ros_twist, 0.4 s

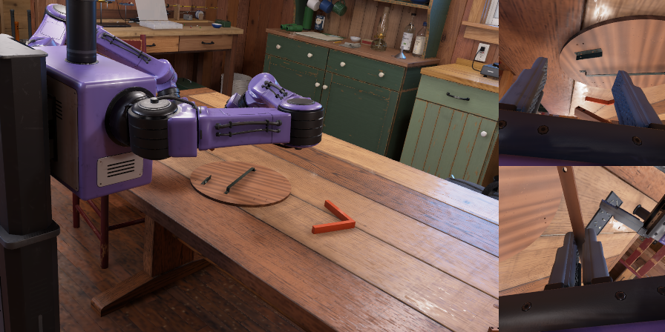R 510 18 166, -1 69 -73, -61 58 55, 10. L 437 111 112, 0 -59 -81, 100 -4 3, 75. Base. Camera -474 -987 639, 69 62 -38, 70 -71 12

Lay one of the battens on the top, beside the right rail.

right_twist: {linear: {x: -0.003, y: 0.019, z: -0.036}, angular: {x: -0.30, y: -0.75, z: 0.97}}
right_gripper: {position: 0.000}
left_twist: {linear: {x: -0.048, y: 0.210, z: -0.026}, angular: {x: 0.73, y: -0.23, z: -0.48}}
left_gripper: {position: 0.075}
cmd_vel: {linear: {x: 0.000, y: 0.000}, angular: {z: 0.000}}
